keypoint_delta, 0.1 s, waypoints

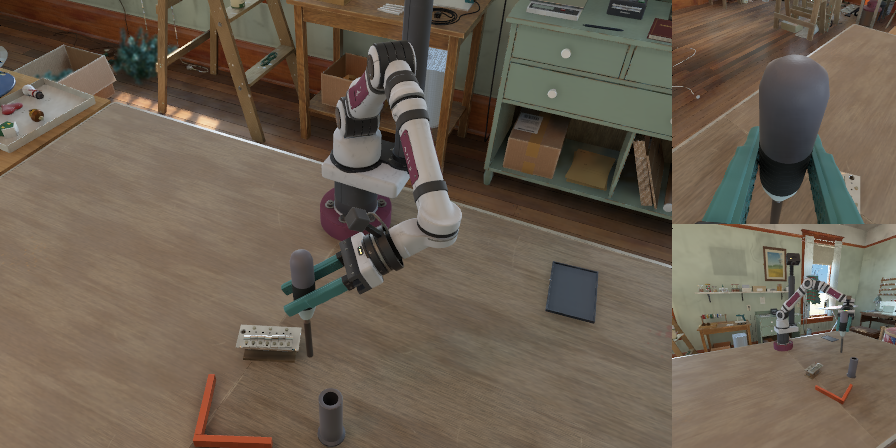R -71 680 597, -87 46 -17, -16 6 99, 34. Camera 1718, -1 67 75, 100 1 0

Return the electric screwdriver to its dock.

R529502457510499492512493423
